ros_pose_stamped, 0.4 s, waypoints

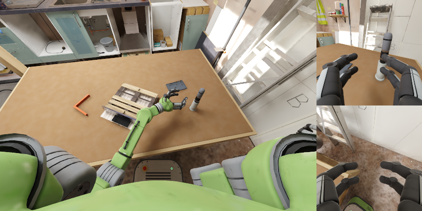R 236 -718 926, 28 -41 -87, -82 -57 0, 46, tips 18 -31 131, 18 31 131, -18 31 131, -18 -31 131. L 502 -140 900, 56 -83 -8, -83 -56 4, 56, tips 18 36 146, 18 -36 146, -18 -36 147, -18 36 147. Base. Head 0 58. Camera 100 -2 1440, 53 0 -85, 0 -100 0
right_pose: {position: {x: 0.2360, y: -0.7183, z: 0.9262}, orientation: {x: 0.856, y: -0.448, z: 0.227, w: 0.120}}
right_gripper: {position: 0.0464}
right_thumb: {thumb_x: 0.0184, thumb_y: -0.0312, thumb_z: 0.1307}
right_index: {index_x: 0.0184, index_y: 0.0312, index_z: 0.1311}
right_middle: {middle_x: -0.0184, middle_y: 0.0306, middle_z: 0.1307}
right_ring: {ring_x: -0.0184, ring_y: -0.0312, ring_z: 0.1306}
left_pose: {position: {x: 0.5024, y: -0.1404, z: 0.9001}, orientation: {x: 0.656, y: -0.333, z: 0.591, w: 0.330}}
left_gripper: {position: 0.0558}
left_thumb: {thumb_x: 0.0184, thumb_y: 0.0361, thumb_z: 0.1460}
left_index: {index_x: 0.0184, index_y: -0.0357, index_z: 0.1465}
left_middle: {middle_x: -0.0184, middle_y: -0.0359, middle_z: 0.1466}
left_ring: {ring_x: -0.0184, ring_y: 0.0357, ring_z: 0.1465}
base: {forward: 0.0000, left: 0.0000, turn_left: 0.000}
head: {pan: 0.000, tilt: 1.011}

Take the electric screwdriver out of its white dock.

right_pose: {position: {x: 0.2359, y: -0.7182, z: 0.9263}, orientation: {x: 0.856, y: -0.448, z: 0.227, w: 0.120}}
right_gripper: {position: 0.0458}
right_thumb: {thumb_x: 0.0184, thumb_y: -0.0306, thumb_z: 0.1308}
right_middle: {middle_x: -0.0184, middle_y: 0.0304, middle_z: 0.1306}
right_ring: {ring_x: -0.0184, ring_y: -0.0306, ring_z: 0.1313}
left_pose: {position: {x: 0.4674, y: -0.1878, z: 0.8931}, orientation: {x: 0.614, y: -0.351, z: 0.612, w: 0.354}}
left_gripper: {position: 0.0561}
left_thumb: {thumb_x: 0.0184, thumb_y: 0.0366, thumb_z: 0.1463}
left_index: {index_x: 0.0184, index_y: -0.0360, index_z: 0.1465}
left_middle: {middle_x: -0.0184, middle_y: -0.0362, middle_z: 0.1463}
left_ring: {ring_x: -0.0184, ring_y: 0.0361, ring_z: 0.1461}
